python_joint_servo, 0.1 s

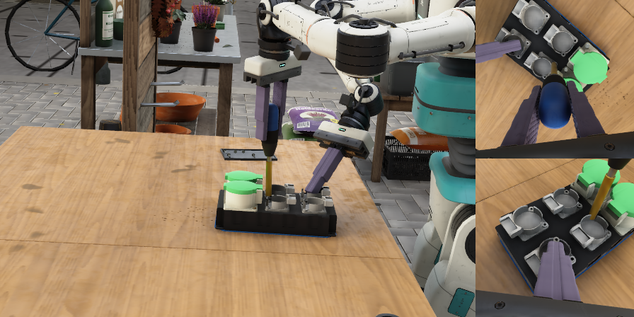R joints 82 6 -128 116 8 -54 -81, 349 118 827, 42 57 -70, 80 -60 0, 0. L joints 80 43 -78 105 87 -90 24, 451 158 960, 1 -12 -99, 60 80 -9, 36. Torso joints 399. Base. Camera 337 1789 1363, 10 -96 -27, -99 -12 6
right.servo_j([1.427, 0.102, -2.239, 2.026, 0.145, -0.943, -1.421])
right.gripper.move(0.000)
left.servo_j([1.393, 0.757, -1.366, 1.831, 1.519, -1.575, 0.416])
left.gripper.move(0.036)
torso.move(0.399)
base.move(0.000, 0.000, 0.000)

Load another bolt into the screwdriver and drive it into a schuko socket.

right.servo_j([1.410, 0.087, -2.258, 1.994, 0.169, -0.924, -1.428])
left.servo_j([1.373, 0.812, -1.345, 1.891, 1.515, -1.526, 0.424])
left.gripper.move(0.026)
torso.move(0.398)
